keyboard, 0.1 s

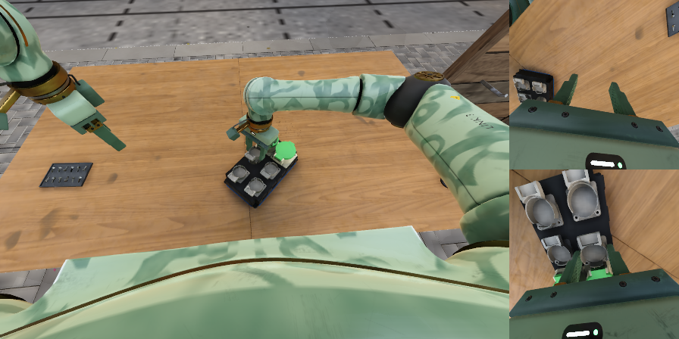R 4 479 312, -7 99 -9, -76 1 65, 46. L -330 312 243, 0 100 0, -76 0 65, 59. Base. Camera 567, 0 89 46, 100 0 0

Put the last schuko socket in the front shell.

R> f1 s1 i1 l1 x10
